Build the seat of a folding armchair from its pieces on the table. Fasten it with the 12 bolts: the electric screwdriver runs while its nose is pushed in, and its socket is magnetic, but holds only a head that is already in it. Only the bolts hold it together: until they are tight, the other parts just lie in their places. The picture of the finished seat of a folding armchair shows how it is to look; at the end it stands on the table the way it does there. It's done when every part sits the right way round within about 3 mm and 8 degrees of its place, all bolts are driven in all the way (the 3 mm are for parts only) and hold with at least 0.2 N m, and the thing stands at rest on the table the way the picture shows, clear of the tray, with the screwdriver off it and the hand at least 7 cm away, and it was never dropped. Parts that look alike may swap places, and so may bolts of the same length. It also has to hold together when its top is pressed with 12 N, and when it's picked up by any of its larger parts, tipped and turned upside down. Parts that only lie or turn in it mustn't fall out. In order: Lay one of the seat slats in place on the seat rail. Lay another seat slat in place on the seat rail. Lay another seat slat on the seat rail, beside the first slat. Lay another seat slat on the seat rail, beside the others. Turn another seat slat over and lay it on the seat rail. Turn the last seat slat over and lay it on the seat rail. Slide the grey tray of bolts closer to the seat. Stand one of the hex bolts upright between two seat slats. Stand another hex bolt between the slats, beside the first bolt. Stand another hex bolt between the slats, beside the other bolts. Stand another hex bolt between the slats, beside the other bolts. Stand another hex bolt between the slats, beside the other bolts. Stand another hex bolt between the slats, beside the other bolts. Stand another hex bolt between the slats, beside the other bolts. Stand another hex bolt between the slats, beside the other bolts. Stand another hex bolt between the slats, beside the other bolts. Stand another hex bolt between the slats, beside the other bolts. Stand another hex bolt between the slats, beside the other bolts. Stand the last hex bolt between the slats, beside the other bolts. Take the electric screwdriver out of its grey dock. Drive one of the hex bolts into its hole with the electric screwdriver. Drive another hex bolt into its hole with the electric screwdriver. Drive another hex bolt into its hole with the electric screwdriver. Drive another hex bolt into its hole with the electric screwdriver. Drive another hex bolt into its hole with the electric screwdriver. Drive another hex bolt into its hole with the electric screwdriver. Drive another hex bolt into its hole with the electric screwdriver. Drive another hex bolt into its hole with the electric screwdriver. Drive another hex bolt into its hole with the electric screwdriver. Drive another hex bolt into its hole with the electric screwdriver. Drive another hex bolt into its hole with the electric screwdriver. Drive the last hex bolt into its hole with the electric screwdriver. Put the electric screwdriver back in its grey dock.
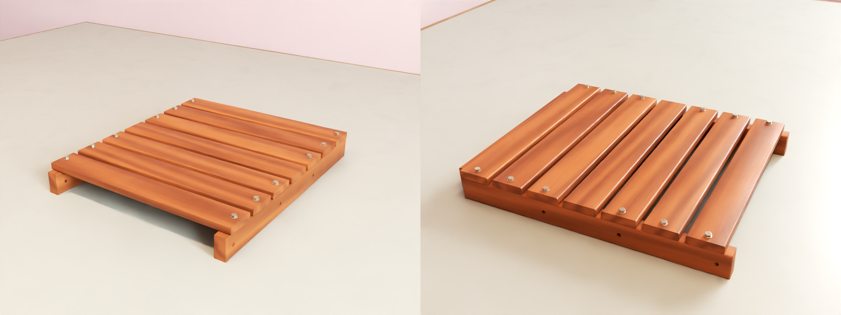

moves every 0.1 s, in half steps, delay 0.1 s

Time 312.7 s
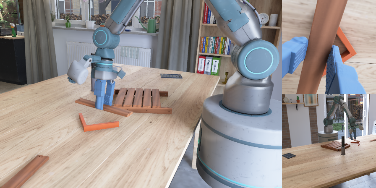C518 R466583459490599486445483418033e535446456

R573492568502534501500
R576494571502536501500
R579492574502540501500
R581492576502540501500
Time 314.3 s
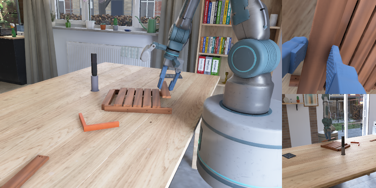C518 R525582516475597501403475504033e568437478

R504528501
R501520496
R501512496
hold
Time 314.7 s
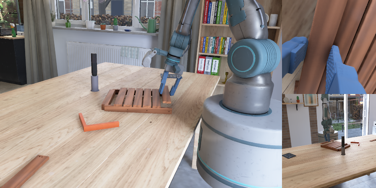C518 R526588517476597501403476505033e565440483

R501500498500502500500
hold
hold
hold
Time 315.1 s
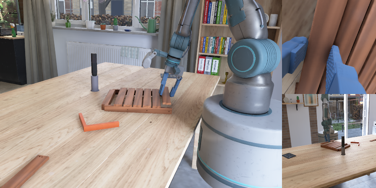C518 R526588517476597501403476506033e565440483

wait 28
R501500498502498501500
R498504499502496501500
R496508501
R494508500
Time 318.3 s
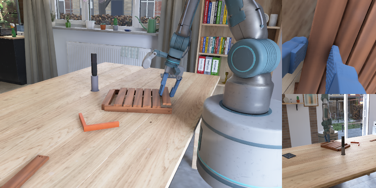C518 R526589517476597501403476504033e564441484

R496508499
R501508498
R502506499
R501506496
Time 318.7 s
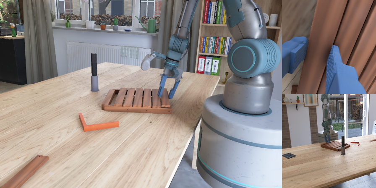C518 R525591518476597501403476504033e563442486

R501506496
R501498498
hold
hold
